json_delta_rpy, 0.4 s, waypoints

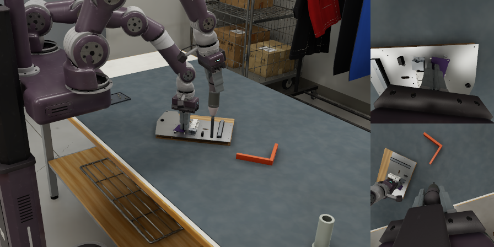R 465 -266 303, 26 -5 -97, -19 -98 0, 36. L 523 -29 40, 0 0 -100, -51 86 0, 5. Base. Camera -431 -1282 845, 54 71 -45, 80 -60 2

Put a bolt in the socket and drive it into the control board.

{"right": {"position": {"x": -0.2, "y": 0.4, "z": 2.2}, "rotation": {"roll": 0.0, "pitch": 0.0, "yaw": 0.1}, "grip": 0.28}, "left": {"position": {"x": -0.2, "y": 0.8, "z": -0.3}, "rotation": {"roll": -0.2, "pitch": 0.0, "yaw": 8.9}, "grip": 0.06}, "base": {"forward": 0.0, "left": -0.9, "turn_left": 0.0}}
